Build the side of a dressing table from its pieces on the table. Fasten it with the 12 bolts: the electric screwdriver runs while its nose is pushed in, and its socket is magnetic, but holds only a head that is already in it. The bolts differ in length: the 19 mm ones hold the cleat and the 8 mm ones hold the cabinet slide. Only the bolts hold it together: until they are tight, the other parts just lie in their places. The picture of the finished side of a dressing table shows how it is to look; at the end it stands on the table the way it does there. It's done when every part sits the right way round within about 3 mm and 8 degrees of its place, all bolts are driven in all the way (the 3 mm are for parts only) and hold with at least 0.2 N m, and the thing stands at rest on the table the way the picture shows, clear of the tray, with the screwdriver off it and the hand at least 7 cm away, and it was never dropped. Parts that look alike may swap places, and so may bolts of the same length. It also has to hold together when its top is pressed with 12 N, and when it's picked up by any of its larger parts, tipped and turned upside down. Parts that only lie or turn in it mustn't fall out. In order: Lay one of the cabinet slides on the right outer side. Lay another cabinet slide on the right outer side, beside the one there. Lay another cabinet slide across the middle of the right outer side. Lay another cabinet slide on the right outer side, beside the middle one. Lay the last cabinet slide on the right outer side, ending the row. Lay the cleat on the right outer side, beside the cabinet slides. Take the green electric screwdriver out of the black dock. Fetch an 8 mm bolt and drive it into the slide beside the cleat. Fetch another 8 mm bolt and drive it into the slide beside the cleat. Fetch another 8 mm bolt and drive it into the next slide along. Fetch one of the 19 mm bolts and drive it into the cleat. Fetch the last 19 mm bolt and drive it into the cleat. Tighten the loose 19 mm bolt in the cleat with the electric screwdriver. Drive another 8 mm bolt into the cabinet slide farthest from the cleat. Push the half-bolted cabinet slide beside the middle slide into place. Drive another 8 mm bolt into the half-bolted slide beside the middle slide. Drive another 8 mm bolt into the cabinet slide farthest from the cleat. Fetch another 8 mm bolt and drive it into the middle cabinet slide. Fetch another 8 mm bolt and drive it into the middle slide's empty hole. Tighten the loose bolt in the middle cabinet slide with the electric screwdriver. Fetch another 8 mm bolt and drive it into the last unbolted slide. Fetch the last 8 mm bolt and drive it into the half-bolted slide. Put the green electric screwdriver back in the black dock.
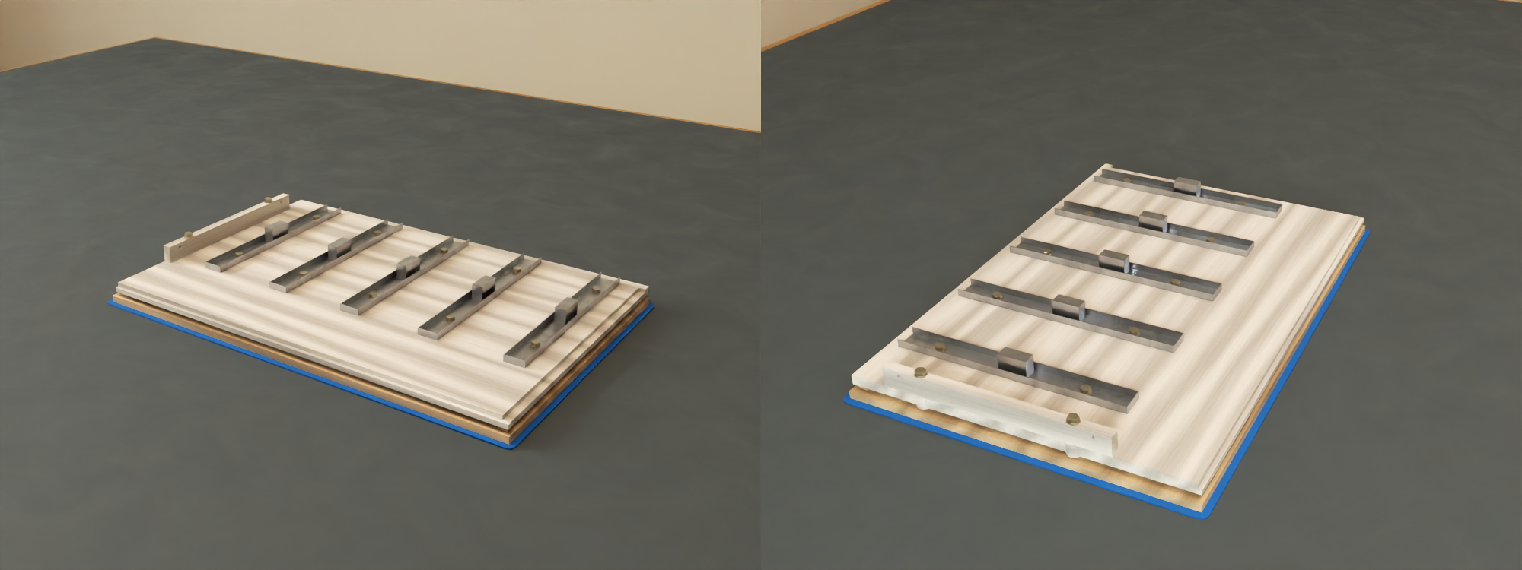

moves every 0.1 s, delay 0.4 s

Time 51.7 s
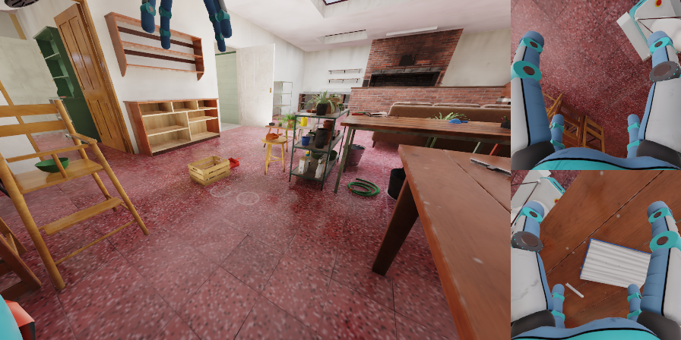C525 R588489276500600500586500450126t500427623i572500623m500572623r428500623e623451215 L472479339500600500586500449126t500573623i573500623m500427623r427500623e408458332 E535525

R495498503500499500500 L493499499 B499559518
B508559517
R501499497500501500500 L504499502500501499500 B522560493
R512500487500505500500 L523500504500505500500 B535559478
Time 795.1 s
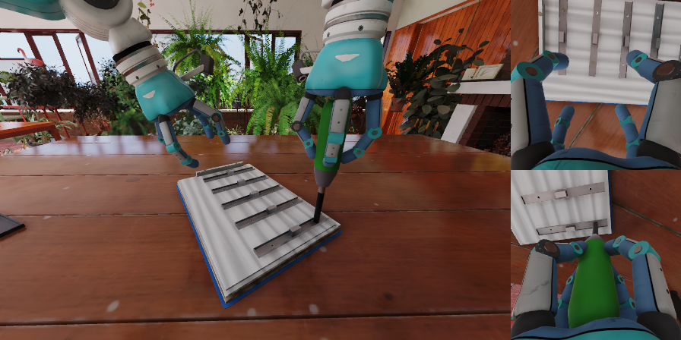C525 R523520306500600501594500466026t500480622i520500622m500519622r479500622e594459321 L475525327539588525591465479085t500549623i545500623m500452623r456500623e403468263 E476525

Ri460495466m502462470r539495468 L521520510t500495500i495500500m500505500r505500500
Ri460495466m502462470r539495468 L518520511t500495500i495500500m500505500r505500500
Ri460495466m502462470r539495468 L515517509t500495500i495500500m500505500r505500500
Ri460495466m502462470r539495468 L512514506t500495500i495500500m500506500r505500500
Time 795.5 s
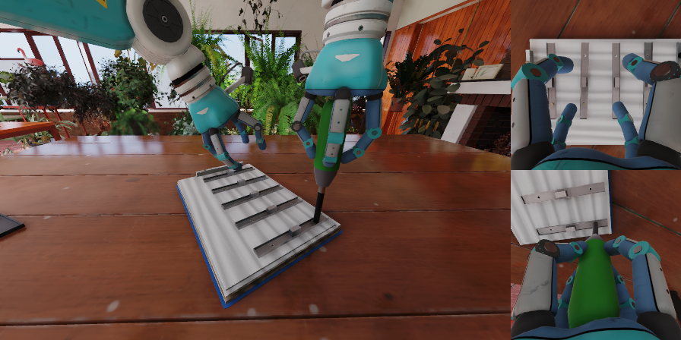C525 R523520306500600501594500466026t500480622i520500622m500519622r479500622e594459321 L491530333544585528589463473075t500545623i540500623m500457623r462500623e416474268 E476525

Ri460495466m502462470r539495468 L507507504t500495500i495500500m500506500r505500500
Ri460495466m502462470r539495468 L502501501t500495500i495500500m500506500r505500500
Ri460495466m502462470r539495468 Lt500495500i495500500m500506500r505500500
Ri460495466m502462470r539495468 Lt500495500i495500500m500506500r505500500
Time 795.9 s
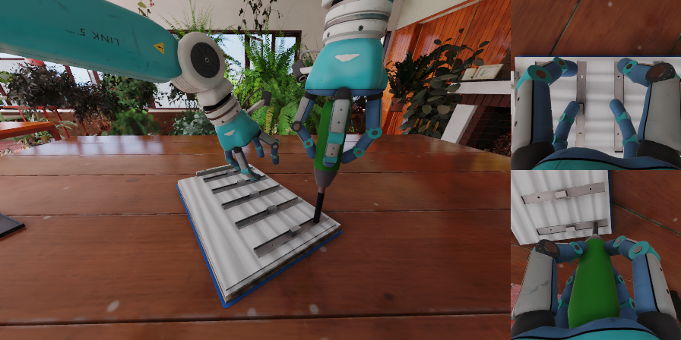C525 R523520306500600501594500466026t500480622i520500622m500519622r479500622e594459321 L499539338544585528589463473063t500538623i534500623m500462623r467500623e428480270 E476525

Ri460495466m502462470r539495468 Lt500495500i495500500m500506500r505500500
Ri460495466m502462470r539495468 Lt500495500i495500500m500506500r505500500
Ri460495466m502462470r539495468 Lt500495500i495500500m500506500r505500500
Ri460495466m502462470r539495468 Lt500495500i494500500m500506500r505500500
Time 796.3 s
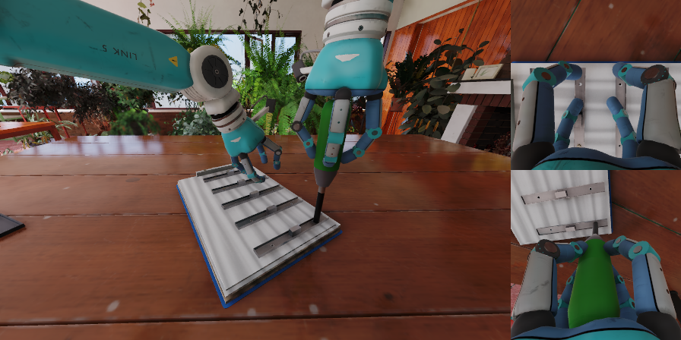C525 R523520306500600501594500466026t500480622i520500622m500519622r479500622e594459321 L501541339544585528589463473050t500532623i528500623m500469624r473500623e431482270 E476525

Ri460495466m502462470r539495468 Lt500495500i494500500m500506500r506500500
Ri460495466m502462470r539495468 Lt500495500i494500500m500506500r506500500
Ri460495466m502462470r539495468 Lt500495500i494500500m500506500r506500500
Ri460495466m502462470r539495468 Lt500495500i494500500m500506500r506500500
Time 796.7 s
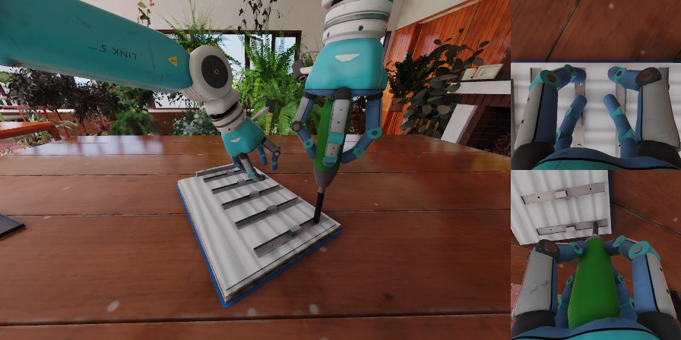C525 R523520306500600501594500466026t500480622i520500622m500519622r479500622e594459321 L501541339544585528589463473037t500526623i523500623m500476624r478500623e431482270 E476525

Ri460495466m502462470r539495468 Lt500495500i494500500m500506500r506500500
Ri460495466m502462470r539495468 Lt500495500i494500500m500507500r506500500
Ri460495466m502462470r539495468 Lt500494499i494500499m500507499r506500499
Ri460495466m502462470r539495468 Lt500494500i493500499m500507499r507500499
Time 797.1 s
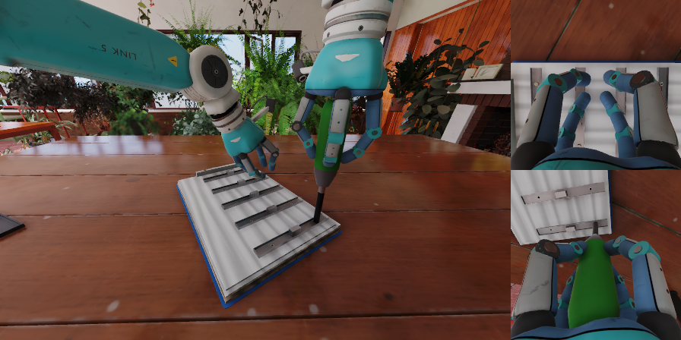C525 R523520306500600501594500466026t500480622i520500622m500519622r479500622e594459321 L501541339544585528589463473024t500520623i516500624m500483624r485500624e431482270 E476525

Ri460495466m502462470r539495468 Lt500495500i494500499m500507499r506500499
Ri460495466m502462470r539495468 Lt500495500i495500499
Ri460495466m502462470r539495468 Lt500494500i496500499m500506499r504500499
Ri460495466m502462470r539495467 Lt500494499i496500499
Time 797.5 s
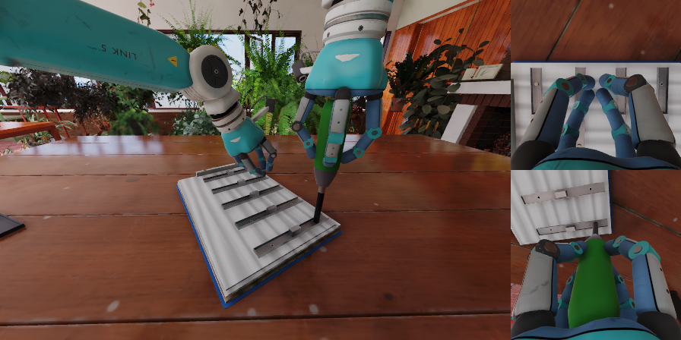C525 R523520306500600501594500466026t500480622i520500622m500519622r479500622e594459321 L501541339544585528589463473010t500513623i510500624m500490624r491500624e431482270 E476525

Ri460495466m502462470r539495467 Lt500496498i493500497m500508496r507500497
Ri460495466m502462470r539495467 Lt500486491i478500486m500523485r522500486
Ri460495466m502462470r539495468 Lt500475481i465500470m500536469r535500470
Ri460495466m502462470r539495468 Lt500468471i458500452m500544451r542500452
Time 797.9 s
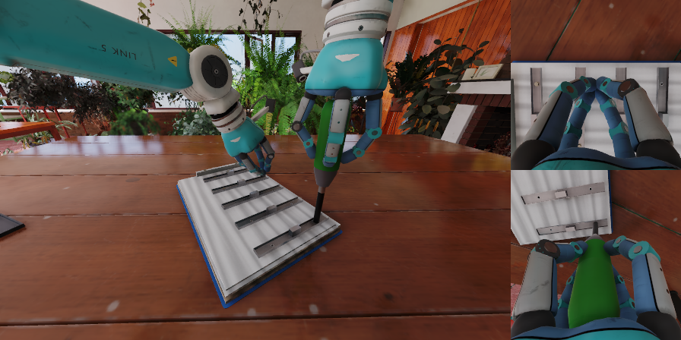C525 R523520306500600501594500466026t500480622i520500622m500519622r479500622e594459321 L501541339544585528589463473004t500509624i507500624m500492625r493500625e431482270 E476525

Ri460495466m502462470r539495467 Lt500469472i459500453
Ri460495466m502462470r539495467
Ri460495466m502462470r539495467 Lt500470473m500542452
Ri460495466m502462470r539495467
Ri460495466m502462470r539495467
Ri460495466m502462470r539495467
Ri460495466m502462470r539495467
Ri460495466m502462470r539495467
Ri460495466m502462470r539495467
Ri460495466m502462470r539495467
Ri460495466m502462470r539495467
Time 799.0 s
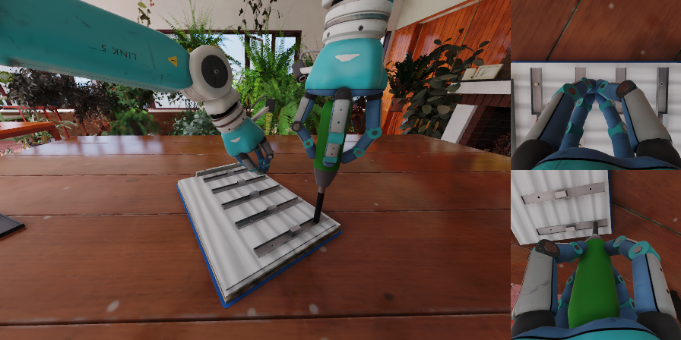C525 R523520306500600501594500466026t500480622i520500622m500519622r479500622e594459321 L501541339544585528589463473000t500505622i504500623m500494624r496500624e431482270 E476525

Ri460495466m502462470r539495467
Ri460495466m502462470r539495467
Ri460495466m502462470r539495467
Ri460495466m502462470r539495467
Ri460495466m502462470r539495467
Ri460495466m502462470r539495467
Ri460495466m502462470r539495467
Ri460495466m502462470r539495467
Ri460495466m502462470r539495467
Ri460495466m502462470r539495467
Ri460495466m502462470r539495467
Ri460495466m502462470r539495467
Ri460495466m502462470r539495467
Ri460495466m502462470r539495467
Ri460495466m502462470r539495467
Ri460495466m502462470r539495467
Ri460495466m502462470r539495467
Ri460495466m502462470r539495467
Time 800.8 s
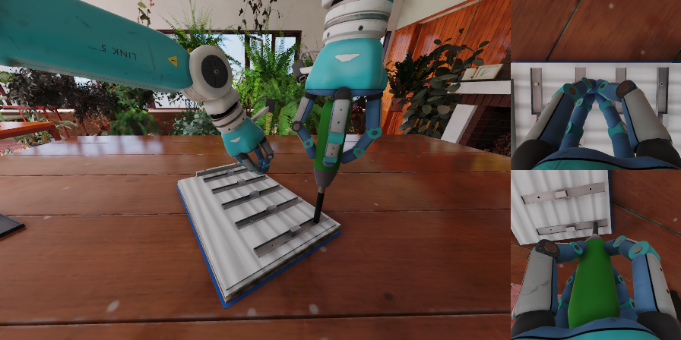C525 R523520306500600501594500466026t500480622i520500622m500519622r479500622e594459321 L501541339544585528589463473000t500505622i504500623m500494624r496500624e431482270 E476525

Ri460495466m502462470r539495467
Ri460495466m502462470r539495467
Ri460495466m502462470r539495467
Ri460495466m502462470r539495467
Ri460495466m502462470r539495467
Ri460495466m502462470r539495467
Ri460495466m502462470r539495467
Ri460495466m502462470r539495467
Ri460495466m502462470r539495467
Ri460495466m502462470r539495467
Ri460495466m502462470r539495467
Ri460495466m502462470r539495467
Ri460495466m502462470r539495467
Ri460495466m502462470r539495467
Ri460495466m502462470r539495467
Ri460495466m502462470r539495467
Ri460495466m502462470r539495467
Ri460495466m502462470r539495467
Ri460495466m502462470r539495467
Ri460495466m502462470r539495467
Ri460495466m502462470r539495467
Ri460495466m502462470r539495467
Ri460495466m502462470r539495467
Ri460495466m502462470r539495467
Ri460495466m502462470r539495467
Ri460495466m502462470r539495467
Ri460495466m502462470r539495467
Ri460495466m502462470r539495467
Ri460495466m502462470r539495467
Ri460495466m502462470r539495467
Ri460495466m502462470r539495467
Ri460495466m502462470r539495467
Ri460495466m502462470r539495467
Ri460495466m502462470r539495467
Ri460495466m502462470r539495467
Ri460495466m502462470r539495467
Ri460495466m502462470r539495467
Ri460495466m502462470r539495467
Ri460495466m502462470r539495467
Ri460495466m502462470r539495467
Ri460495466m502462470r539495467
Ri460495466m502462470r539495467
Ri460495466m502462470r539495467
Ri460495466m502462470r539495467
Ri460495466m502462470r539495467
Ri460495466m502462470r539495467
Ri460495466m502462470r539495467
Ri460495466m502462470r539495467
Ri460495466m502462470r539495467
Ri460495466m502462470r539495467
Ri460495466m502462470r539495467
Ri460495466m502462470r539495467
Ri460495466m502462470r539495467
Ri460495466m502462470r539495467
Ri460495466m502462470r539495467
Ri460495466m502462470r539495467
Ri460495466m502462470r539495467
Ri460495466m502462470r539495467
Ri460495466m502462470r539495467
Ri460495466m502462470r539495467
Ri460495466m502462470r539495467
Ri460495466m502462470r539495467
Ri460495466m502462470r539495467
Ri460495466m502462470r539495467
Ri460495466m502462470r539495467
Ri460495466m502462470r539495467
Ri460495466m502462470r539495467
Ri460495466m502462470r539495467
Ri460495466m502462470r539495467
Ri460495466m502462470r539495467
Ri460495466m502462470r539495467
Ri460495466m502462470r539495467
Ri460495466m502462470r539495467
Ri460495466m502462470r539495467
Ri460495466m502462470r539495467
Ri460495466m502462470r539495467
Ri460495466m502462470r539495467
Ri460495466m502462470r539495467
Ri460495466m502462470r539495467
Ri460495466m502462470r539495467
Ri460495466m502462470r539495467
Ri460495466m502462470r539495467
Ri460495466m502462470r539495467
Ri460495466m502462470r539495467
Ri460495466m502462470r539495467
Ri460495466m502462470r539495467
Ri460495466m502462470r539495467
Ri460495466m502462470r539495467
Ri460495466m502462470r539495467
Ri460495466m502462470r539495467
Ri460495466m502462470r539495467
Ri460495466m502462470r539495467
Ri460495466m502462470r539495467
Ri460495466m502462470r539495467
Ri460495466m502462470r539495467
Ri460495466m502462470r539495467
Ri460495466m502462470r539495467
Ri460495466m502462470r539495467
Ri460495466m502462470r539495467
Ri460495466m502462470r539495467
Ri460495466m502462470r539495467
Ri460495466m502462470r539495467
Ri460495466m502462470r539495467
Ri460495466m502462470r539495467
Ri460495466m502462470r539495467
Ri460495466m502462470r539495467
Ri460495466m502462470r539495467
Ri460495466m502462470r539495467
Ri460495466m502462470r539495467
Ri460495466m502462470r539495467
Ri460495466m502462470r539495467
Ri460495466m502462470r539495467
Ri460495466m502462470r539495467
Ri460495466m502462470r539495467
Ri460495466m502462470r539495467
Ri460495466m502462470r539495467
Ri460495466m502462470r539495467
Ri460495466m502462470r539495467
Ri460495466m502462470r539495467
Ri460495466m502462470r539495467
Ri460495466m502462470r539495467
Ri460495466m502462470r539495467
Ri460495466m502462470r539495467
Ri460495466m502462470r539495467
Ri460495466m502462470r539495467
Ri460495466m502462470r539495467
Ri460495466m502462470r539495467
Ri460495466m502462470r539495467
Ri460495466m502462470r539495467
Ri460495466m502462470r539495467
Ri460495466m502462470r539495467
Ri460495466m502462470r539495467
Ri460495466m502462470r539495467
Ri460495466m502462470r539495467
Ri460495466m502462470r539495467
Ri460495466m502462470r539495467
Ri460495466m502462470r539495467
Ri460495466m502462470r539495467
Ri460495466m502462470r539495467
Ri460495466m502462470r539495467
Ri460495466m502462470r539495467
Ri460495466m502462470r539495467
Ri460495466m502462470r539495467
Ri460495466m502462470r539495467
Ri460495466m502462470r539495467
Ri460495466m502462470r539495467
Ri460495466m502462470r539495467
Ri460495466m502462470r539495467
Ri460495466m502462470r539495467
Ri460495466m502462470r539495467
Ri460495466m502462470r539495467
Ri460495466m502462470r539495467
Ri460495466m502462470r539495467
Ri460495466m502462470r539495467
Ri460495466m502462470r539495467
Ri460495466m502462470r539495467
Ri460495466m502462470r539495467
Ri460495466m502462470r539495467
Ri460495466m502462470r539495467
Ri460495466m502462470r539495467
Ri460495466m502462470r539495467
Ri460495466m502462470r539495467
Ri460495466m502462470r539495467
Ri460495466m502462470r539495467 L501500500
Ri460495466m502462470r539495467 L501506500
Ri460495466m502462470r539495467 L500511499
Ri460495466m502462470r539495467 L500511499
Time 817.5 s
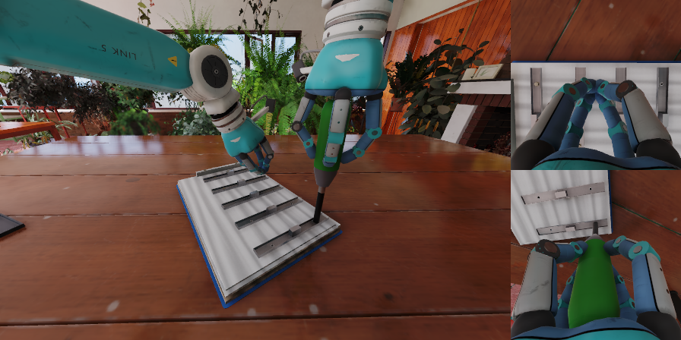C525 R523520306500600501594500466026t500480622i520500622m500519622r479500622e594459321 L501541339544585528589463473000t500505622i504500623m500494624r496500624e431482270 E476525

Ri460495466m502462470r539495467 L500508500
Ri460495466m502462470r539495467 L501505500
Ri460495466m502462470r539495467 L500504499
Ri460495466m502462470r539495467
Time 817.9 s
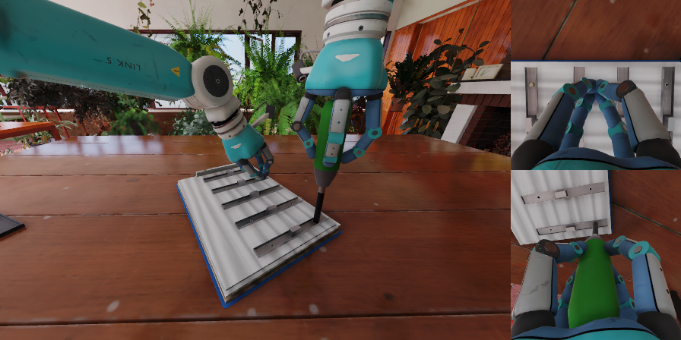C525 R523520306500600501594500466026t500480622i520500622m500519622r479500622e594459321 L501545339544585528589463473000t500505622i504500623m500494624r496500624e432484270 E476525

Ri460495466m502462470r539495467 L500499500
Ri460495466m502462470r539495467
Ri460495466m502462470r539495467
Ri460495466m502462470r539495467
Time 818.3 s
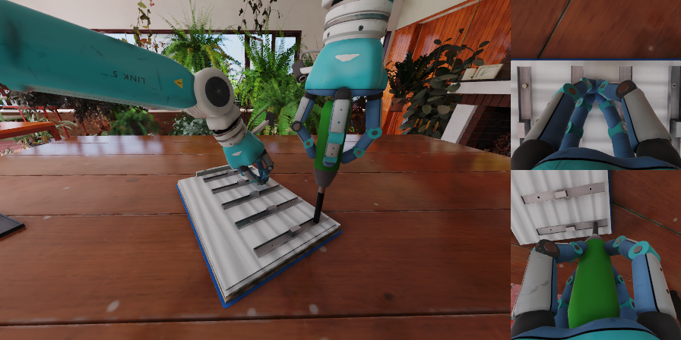C525 R523520306500600501594500466026t500480622i520500622m500519622r479500622e594459321 L501548339544585528589463473000t500505622i504500623m500494624r496500624e432486269 E476525

Ri460495466m502462470r539495467
Ri460495466m502462470r539495467
Ri460495466m502462470r539495467
Ri460495466m502462470r539495467
Ri460495466m502462470r539495467
Ri460495466m502462470r539495467
Ri460495466m502462470r539495467
Ri460495466m502462470r539495467
Ri460495466m502462470r539495467
Ri460495466m502462470r539495467
Ri460495466m502462470r539495467
Ri460495466m502462470r539495467
Ri460495466m502462470r539495467
Ri460495466m502462470r539495467
Ri460495466m502462470r539495467
Ri460495466m502462470r539495467
Ri460495466m502462470r539495467
Ri460495466m502462470r539495467
Ri460495466m502462470r539495467
Ri460495466m502462470r539495467
Ri460495466m502462470r539495467
Ri460495466m502462470r539495467
Ri460495466m502462470r539495467
Ri460495466m502462470r539495467
Ri460495466m502462470r539495467
Ri460495466m502462470r539495467
Ri460495466m502462470r539495467
Ri460495466m502462470r539495467
Ri460495466m502462470r539495467
Ri460495466m502462470r539495467
Ri460495466m502462470r539495467
Ri460495466m502462470r539495467
Ri460495466m502462470r539495467
Ri460495466m502462470r539495467
Ri460495466m502462470r539495467
Ri460495466m502462470r539495467
Ri460495466m502462470r539495467
Ri460495466m502462470r539495467
Ri460495466m502462470r539495467
Ri460495466m502462470r539495467
Ri460495466m502462470r539495467
Ri460495466m502462470r539495467
Ri460495466m502462470r539495467
Ri460495466m502462470r539495467
Ri460495466m502462470r539495467
Ri460495466m502462470r539495467
Ri460495466m502462470r539495467 L499499500
Ri460495466m502462470r539495467 L499499501
Ri460495466m502462470r539495467 L499499501
Ri460495466m502462470r539495467
Ri460495466m502462470r539495467
